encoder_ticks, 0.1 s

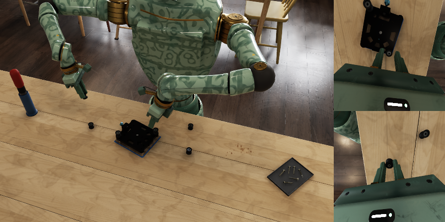R joints 118 85 -120 130 -112 81 -84, 371 -322 77, -1 24 -97, 98 22 5, 21. L joints 106 29 -103 112 -110 72 -39, 449 30 93, 0 -28 -96, -98 20 -6, 30. Torso joints 228. Base. Camera 1168 294 917, -68 -20 -71, -30 95 2
3389,3019,685,3527,779,2968,1095,21,3253,2373,873,3327,794,2870,1603,30,228,0,0,2048

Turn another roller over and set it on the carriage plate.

3356,2992,711,3503,933,2847,1110,15,3183,2456,931,3360,822,2767,1601,35,228,0,0,2048
